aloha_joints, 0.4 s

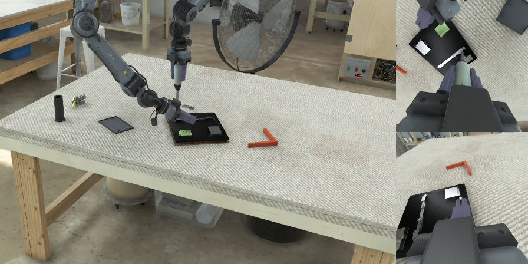R joints 14 29 -60 58 1 19 31, 480 -140 867, 63 63 -46, 70 -71 0, 2. L joints 70 -4 -114 84 -66 -17 88, 335 -60 996, 0 1 -100, -100 0 0, 35. Torso joints 683. Base. Camera 1470 -1508 1663, -51 73 -45, 80 60 6
[1.228, -0.064, -1.991, 1.462, -1.154, -0.301, 1.540, 0.37, 0.247, 0.499, -1.044, 1.009, 0.011, 0.337, 0.536, 0.02, 0.683, 0.000, 0.000, 0.000]

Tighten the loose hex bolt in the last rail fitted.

[1.240, -0.013, -1.995, 1.467, -1.135, -0.291, 1.491, 0.00, 0.248, 0.498, -1.045, 1.008, 0.011, 0.337, 0.536, 0.00, 0.683, 0.000, 0.000, 0.000]
